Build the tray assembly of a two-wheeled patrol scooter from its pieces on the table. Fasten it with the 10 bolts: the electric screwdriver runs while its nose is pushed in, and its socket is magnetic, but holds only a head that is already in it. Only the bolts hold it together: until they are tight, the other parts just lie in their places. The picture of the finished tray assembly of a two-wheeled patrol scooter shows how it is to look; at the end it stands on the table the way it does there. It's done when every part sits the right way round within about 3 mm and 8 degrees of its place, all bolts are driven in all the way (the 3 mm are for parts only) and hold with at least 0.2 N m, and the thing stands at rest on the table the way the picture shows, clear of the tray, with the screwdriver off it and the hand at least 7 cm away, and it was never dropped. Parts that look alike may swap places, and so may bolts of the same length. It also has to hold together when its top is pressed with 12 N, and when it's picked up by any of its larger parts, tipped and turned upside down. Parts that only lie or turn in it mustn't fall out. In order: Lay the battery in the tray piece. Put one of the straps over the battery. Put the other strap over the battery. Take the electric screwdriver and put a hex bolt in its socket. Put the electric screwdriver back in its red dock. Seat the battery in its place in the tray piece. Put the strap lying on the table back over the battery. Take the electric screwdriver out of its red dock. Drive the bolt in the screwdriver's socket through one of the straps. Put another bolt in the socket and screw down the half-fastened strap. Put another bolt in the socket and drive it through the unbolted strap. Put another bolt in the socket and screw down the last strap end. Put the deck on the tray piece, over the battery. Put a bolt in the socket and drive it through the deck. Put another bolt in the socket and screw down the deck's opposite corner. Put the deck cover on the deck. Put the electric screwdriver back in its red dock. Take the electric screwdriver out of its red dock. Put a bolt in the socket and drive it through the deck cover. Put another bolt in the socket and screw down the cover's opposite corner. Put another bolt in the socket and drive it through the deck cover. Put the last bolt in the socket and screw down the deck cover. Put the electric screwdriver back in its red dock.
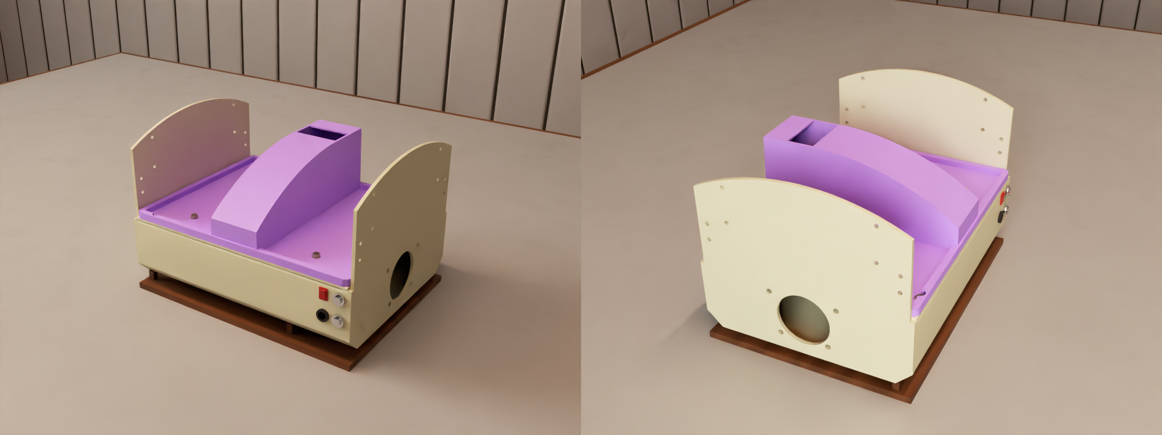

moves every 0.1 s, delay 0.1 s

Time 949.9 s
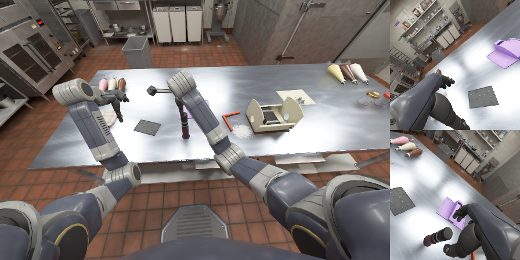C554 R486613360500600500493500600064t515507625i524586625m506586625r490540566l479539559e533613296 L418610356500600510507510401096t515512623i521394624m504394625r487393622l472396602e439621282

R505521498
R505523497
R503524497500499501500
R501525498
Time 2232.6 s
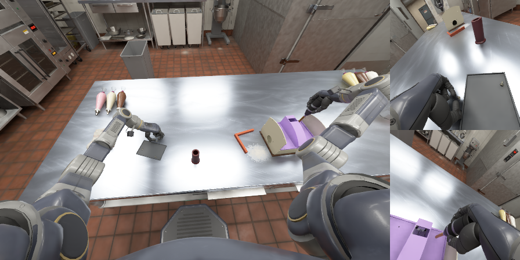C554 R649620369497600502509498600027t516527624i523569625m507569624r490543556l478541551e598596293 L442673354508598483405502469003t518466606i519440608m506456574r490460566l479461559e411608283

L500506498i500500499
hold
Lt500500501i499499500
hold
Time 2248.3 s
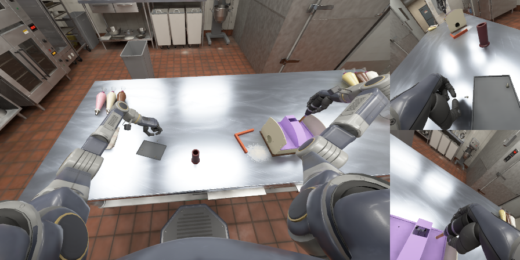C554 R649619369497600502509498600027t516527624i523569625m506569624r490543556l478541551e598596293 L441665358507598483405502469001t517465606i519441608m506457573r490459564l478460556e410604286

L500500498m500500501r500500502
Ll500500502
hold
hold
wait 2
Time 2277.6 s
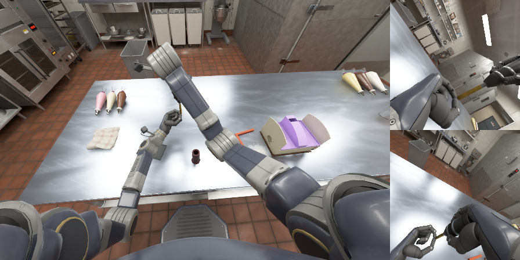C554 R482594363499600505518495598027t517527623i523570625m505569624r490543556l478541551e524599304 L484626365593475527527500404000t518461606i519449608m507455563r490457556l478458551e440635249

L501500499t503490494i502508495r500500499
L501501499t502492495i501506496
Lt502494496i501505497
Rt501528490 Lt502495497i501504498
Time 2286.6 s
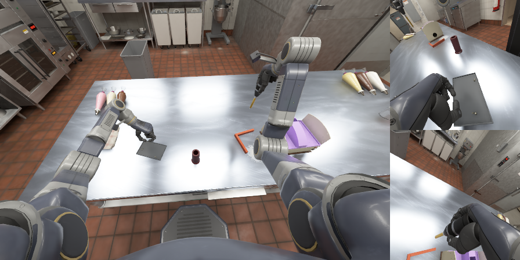C554 R579593373500600503523497597027t516527624i523569625m506569624r490543556l478541551e570606303 L431662343494597478401497511003t518466607i518440608m506456573r490460566l479461559e409603286

R545497489 L487507493505522500500
R544496489500501500500 L493503496502512500500m500500501
R543495488
R542497488500501500500
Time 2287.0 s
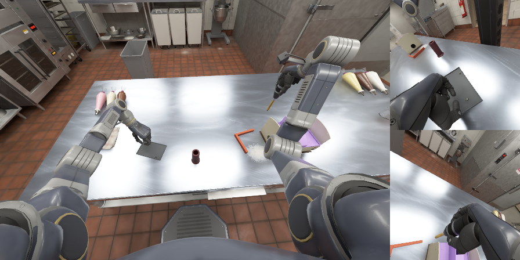C554 R599592369500600503525497597027t516527624i523569625m506569624r490543556l478541551e578604301 L427664342491598484405496532003t518466607i518440608m506456574r490460566l479461559e410602288

R541500487 L500500498500500500500
R536504482500501499500t504529489
R530508478
R520512475 L500499499
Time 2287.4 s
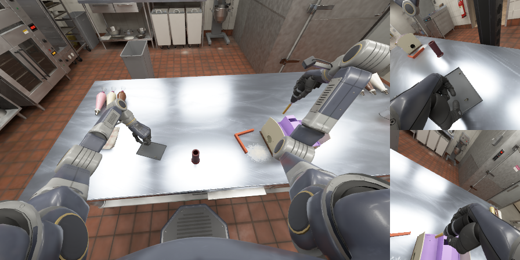C554 R616595361501600502526498597027t517527624i523569625m506569624r490543556l478541551e585605297 L427664342491598484405496532003t518466607i518440608m506456574r490460566l479461559e410602288

R510514473
R504516473t502529489
R501517474
R500516474
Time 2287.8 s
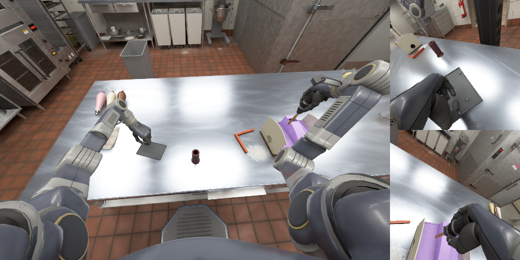C554 R619602350501600503526497597027t517527624i523569625m506569624r490543556l478541551e584613290 L427664342491598484405496532003t518466607i518440608m506456574r490460566l479461559e410602288

R501515474
R502516473
R502517473
R501514478
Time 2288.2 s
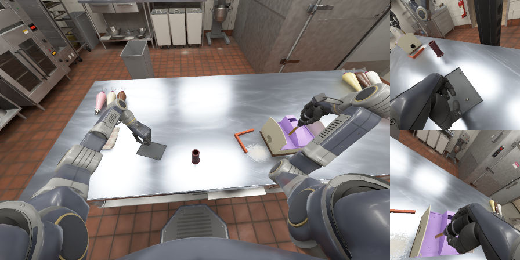C554 R620611339501600502526497596027t516527624i523569625m506569624r490543556l478541551e581621281 L427664342491598484405496532003t518466607i518440608m506456574r490460566l479461559e410602288

R501509485
R501504492
hold
hold
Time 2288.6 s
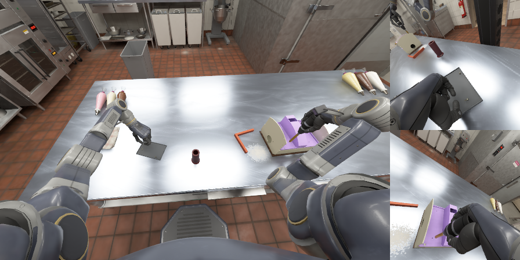C554 R620614335501600502526497596027t516527624i523569625m506569624r490543556l478541551e580623278 L427664342491598484405496532003t518466607i518440608m506456574r490460566l479461559e410602288

R499498499
hold
hold
hold
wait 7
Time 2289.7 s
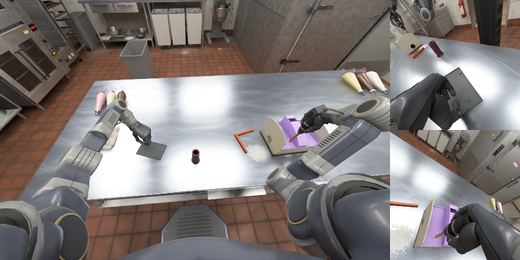C554 R620614335501600502526498597027t516527624i523569625m506569624r490543556l478541551e580623279 L427664342491598484405496532003t518466607i518440608m506456574r490460566l479461559e410602288

Rt502529489
hold
hold
hold
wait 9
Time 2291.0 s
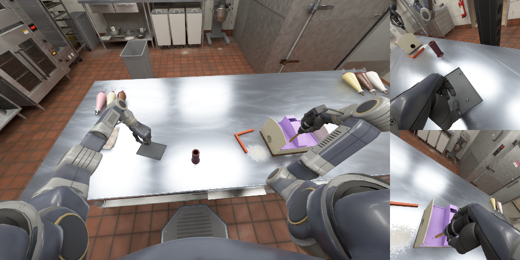C554 R620614335501600502526498597027t516527624i523569625m506569624r490543556l478541551e580623279 L427664342491598484405496532003t518466607i518440608m506456574r490460566l479461559e410602288

hold
hold
hold
hold
Rt502529489
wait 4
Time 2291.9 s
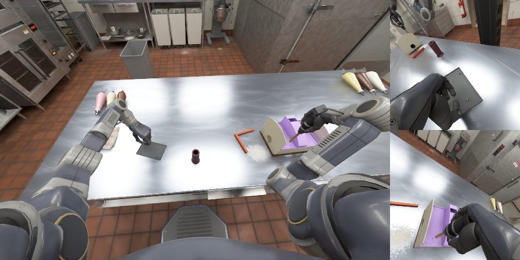C554 R620614335501600502526498597027t516527624i523569625m506569624r490543556l478541551e580623279 L427664342491598484405496532003t518466607i518440608m506456574r490460566l479461559e410602288

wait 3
R499499499
R499504498
R499509498
R499510498
R500509499i498487497
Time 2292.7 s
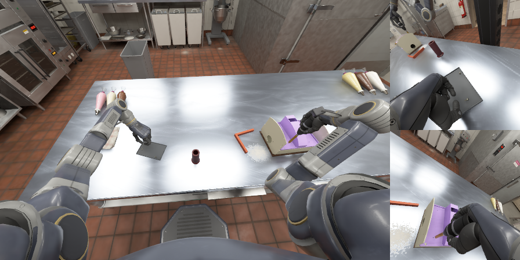C554 R620617335501600502526498597027t516527624i523569625m506569624r490543556l478541551e578625277 L427664342491598484405496532003t518466607i518440608m506456574r490460566l479461559e410602288

R500505499
R499502499
R499501499i498486496
R500501499
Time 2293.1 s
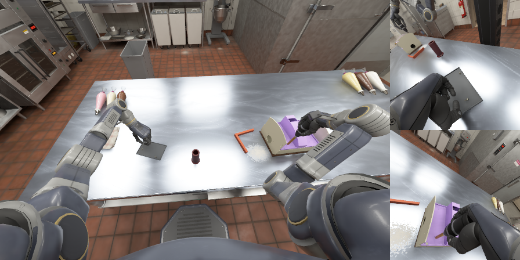C554 R620620335501600502526497597027t516527624i523569625m506569624r490543556l478541551e577626275 L427664342491598484405496532003t518466607i518440608m506456574r490460566l479461559e410602288

R500501499
hold
hold
hold
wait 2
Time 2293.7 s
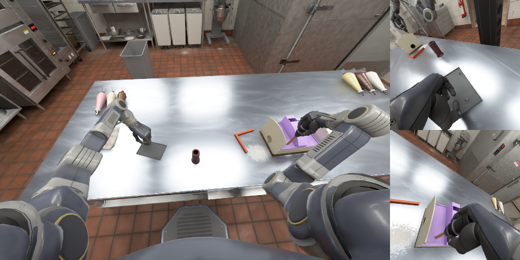C554 R621620335502600502526497597027t516527624i523569625m506569624r490543556l478541551e577626276 L427664342491598484405496532003t518466607i518440608m506456574r490460566l479461559e410602288

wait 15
R500500499
R500498499
R500497499
R500496499
hold
hold
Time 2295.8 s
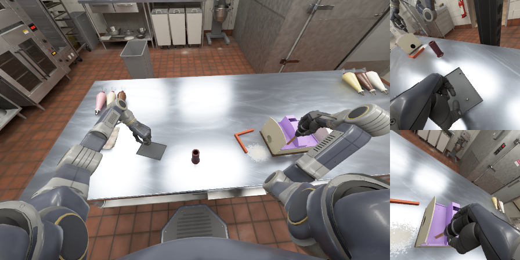C554 R620619335501600502526498597027t516527624i523569625m506569624r490543556l478541551e577625276 L427664342491598484405496532003t518466607i518440608m506456574r490460566l479461559e410601288

hold
hold
hold
hold
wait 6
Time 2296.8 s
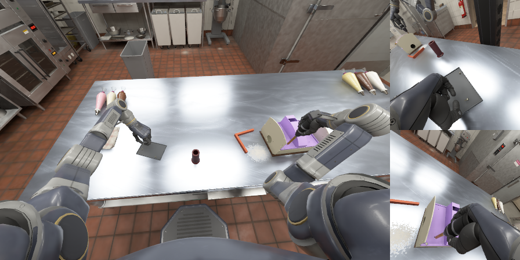C554 R620619335501600502526498597027t516527624i523569625m506569624r490543556l478541551e577625276 L427664342491598484405496532003t518466607i518440608m506456574r490460566l479461559e410602288

hold
hold
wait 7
R498498500
R497498501
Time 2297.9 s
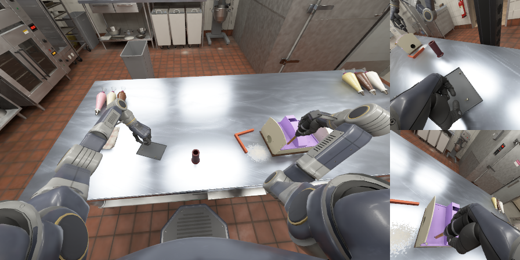C554 R620619335501600502526498597027t516527624i523569625m506569624r490543556l478541551e577625276 L427664342491598484405496532003t518466607i518440608m506456574r490460566l479461559e410602288

R496499500
R497500499
R499501499
R500502499
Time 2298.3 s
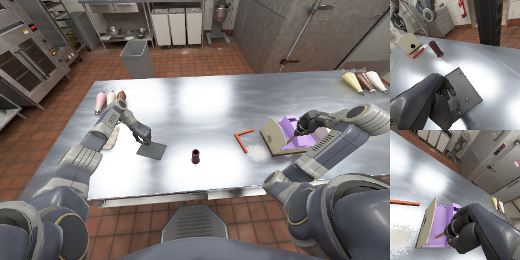C554 R619619335501600502526497597027t516527624i523569625m506569624r490543556l478541551e576626275 L427664342491598484405496532003t518466607i518440608m506456574r490460566l479461559e410602288

R500502499
hold
hold
hold
hold
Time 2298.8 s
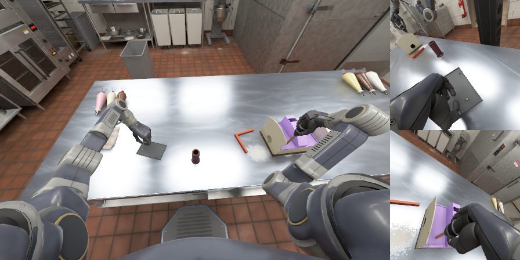C554 R620620336502600503526497597027t516527624i523569625m506569624r490543556l478541551e576626276 L427664342491598484405496532003t518466607i518440608m506456574r490460566l479461559e410602288

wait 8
Ri499487496
hold
hold
hold
hold
hold
hold
R500501499
R500499499
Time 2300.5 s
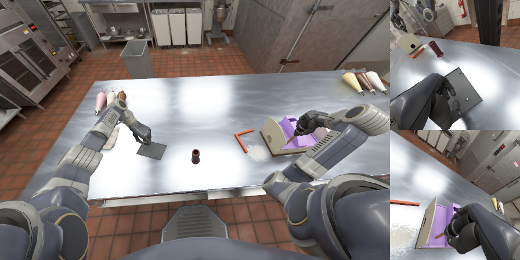C554 R620620336502600503526497597027t516527624i524569625m507569624r490543556l478541551e576626276 L427664342491598484405496532003t518466607i518440608m506456574r490460566l479461559e410602288

R500497499
hold
R501497498
R500498498
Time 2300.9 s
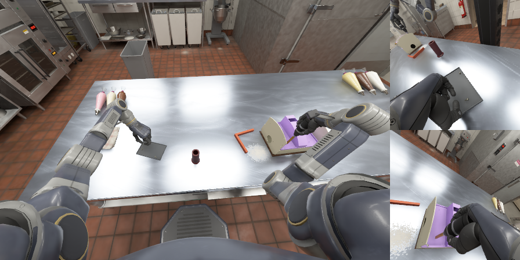C554 R620619336501600502526498597027t516527624i524569625m507569624r490543556l478541551e577626276 L427664342491598484405496532003t518466607i518440608m506456574r490460566l479461559e410601288

R500500499
R499501499t503529489
R499502498
hold
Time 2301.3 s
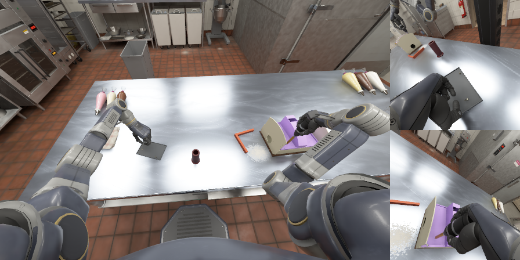C554 R620620336502600503526497597027t516527624i524569625m507569624r490543556l478541551e576626276 L427664342491598484405496532003t518466607i518440608m506456574r490460566l479461559e410602288

hold
R500502499
hold
hold
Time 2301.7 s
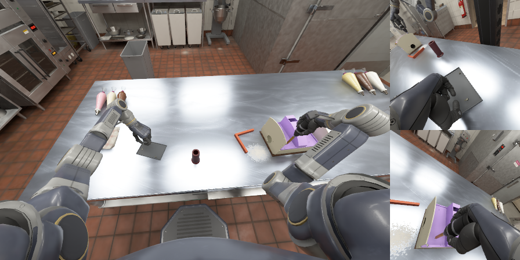C554 R620620336502600503526497596027t516527624i524569625m507569624r490543556l478541551e576626276 L427664342491598484405496532003t518466607i518440608m506456574r490460566l479461559e410602288

hold
hold
hold
hold
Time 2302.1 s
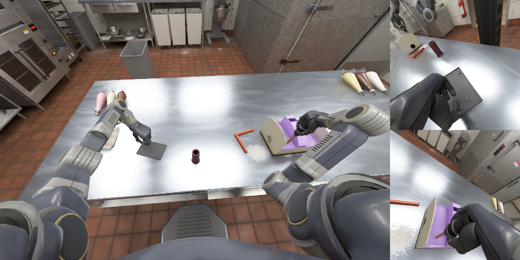C554 R620620336502600503526497597027t516527624i524569625m507569624r490543556l478541551e576626276 L427664342491598484405496532003t518466607i518440608m506456574r490460566l479461559e410602288

hold
hold
Rt504530488
hold
hold
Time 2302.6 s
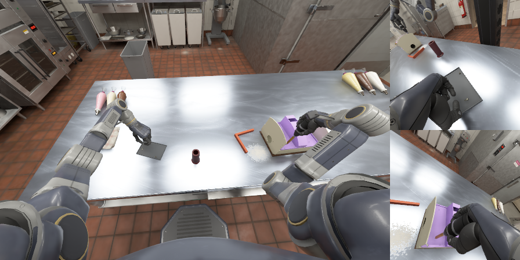C554 R620620336502600503526497597027t516527624i524569625m507569624r490543556l478541551e576626276 L427664342491598484405496532003t518466607i518440608m506456574r490460566l479461559e410602288

Ri498486496
Rt502529489
hold
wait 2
R500501497
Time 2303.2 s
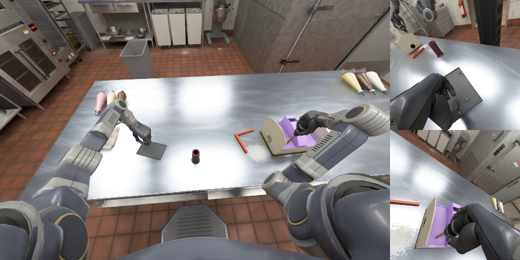C554 R620620336502600503526497597027t517527623i524569625m507569624r490543556l478541551e576626276 L427664342491598484405496532003t518466607i518440608m506456574r490460566l479461559e410602288

R500500495
R500501495
R500500496
R499497497
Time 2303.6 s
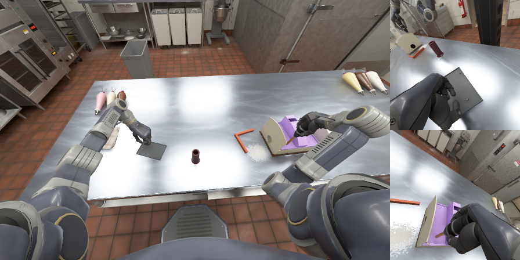C554 R620620334501600502526497596027t517527624i524569625m507569624r490543556l478541551e576626275 L427664342491598484405496532003t518466607i518440608m506456574r490460566l479461559e410601288

R499496497
hold
hold
hold
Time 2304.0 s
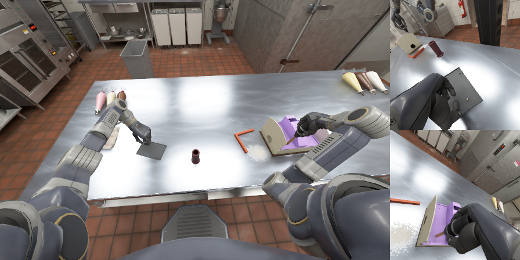C554 R620620334501600503526497596027t517527624i524569625m507569624r490543556l478541551e576626275 L427664342491598484405496532003t518466607i518440608m506456574r490460566l479461559e410602288

R499499500499500501500
R499499501
R500499501
R500499500
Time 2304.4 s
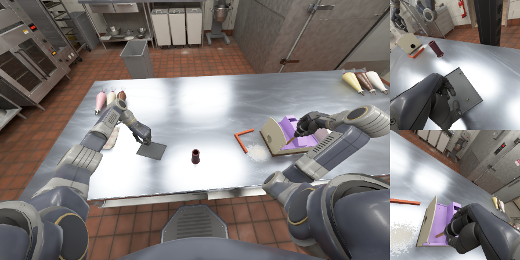C554 R620620335501600502526498597027t517527624i524569625m507569624r490543556l478541551e576626275 L427664342491598484405496532003t518466607i518440608m506456574r490460566l479461559e410602288

hold
R499499499
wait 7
Rt501529488
hold
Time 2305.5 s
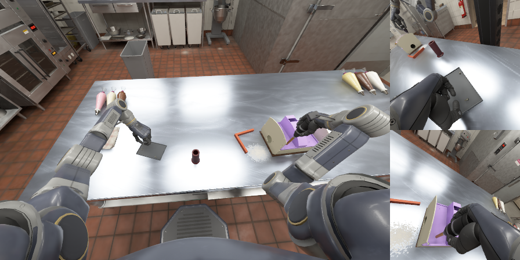C554 R620620335501600502526498597027t517527624i524569625m507569624r490543556l478541551e576626275 L427664342491598484405496532003t518466607i518440608m506456574r490460566l479461559e410602288

hold
Rt502529489
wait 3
Rt503529489
hold
hold
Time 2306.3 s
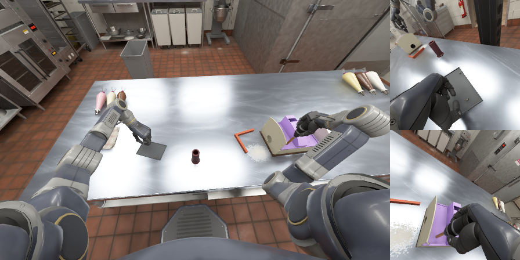C554 R620620335501600502526498597027t516527624i524569625m507569624r490543556l478541551e576626275 L427664342491598484405496532003t518466607i518440608m506456574r490460566l479461559e410602288

hold
R500499499
R500503499
R499507499
R499508498500500500500
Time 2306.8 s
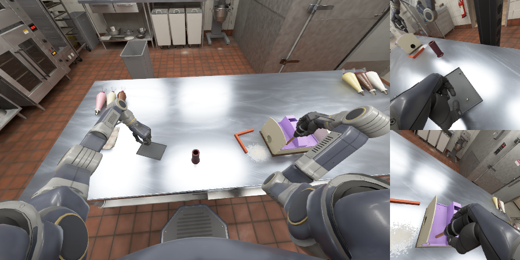C554 R620622335501600502526498596027t516527624i524569625m507569624r490543556l478541551e576627275 L427664342491598484405496532003t518466607i518440608m506456574r490460566l479461559e410602288

R499508498
R500507499
hold
hold
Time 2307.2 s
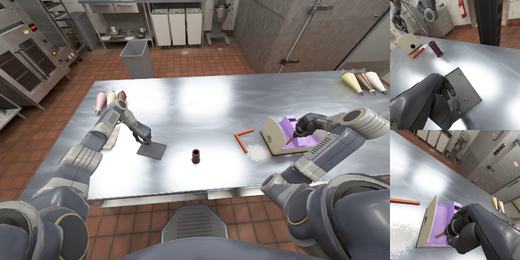C554 R620622335501600503526497596027t516527623i524569625m507569624r490543556l478541551e576627274 L427664343491598484405496532003t518466607i518440608m506456574r490460566l479461559e410602289

hold
R500507498
hold
hold
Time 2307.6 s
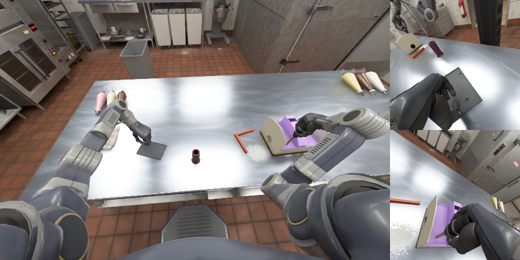C554 R620622335501600503526497596027t516528623i524569625m507569624r490543556l478541551e575627274 L428664343491598484405496532003t518466607i518440608m506456574r490460566l479461559e410601289

hold
hold
Rt504529489
hold
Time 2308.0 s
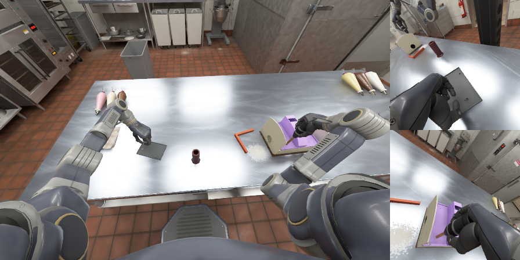C554 R620623335501600503526497596027t516528623i524569625m507569624r490543556l478541551e575627274 L427664343491598484405496532003t518466607i518440608m506456574r490460566l479461559e410601289

hold
R500506499
hold
R500506498
